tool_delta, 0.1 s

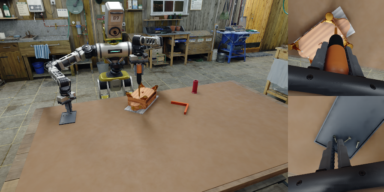R -513 619 1055, 0 100 0, -51 0 -86, 8. L -34 375 1116, 0 100 0, -96 0 -28, 33. Base. Camera 1407, 0 44 90, 100 0 0

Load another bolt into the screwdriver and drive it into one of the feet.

R499500511500500500501 L501501504500500500467 B500500500
